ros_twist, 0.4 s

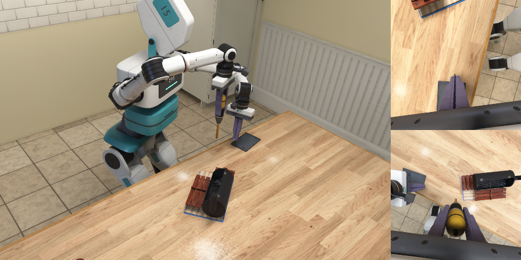R 433 -65 318, 0 0 -100, 0 -100 0, 36. L 453 128 72, 1 -14 -99, -100 -2 0, 2. Base. Camera 935 -1310 1094, -37 75 -55, 88 48 6

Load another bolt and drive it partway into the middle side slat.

right_twist: {linear: {x: -0.019, y: 0.101, z: -0.027}, angular: {x: 0.00, y: 0.00, z: 0.00}}
right_gripper: {position: 0.026}
left_twist: {linear: {x: -0.021, y: -0.098, z: 0.057}, angular: {x: -0.69, y: -0.01, z: -0.03}}
left_gripper: {position: 0.000}
cmd_vel: {linear: {x: 0.000, y: 0.000}, angular: {z: 0.000}}
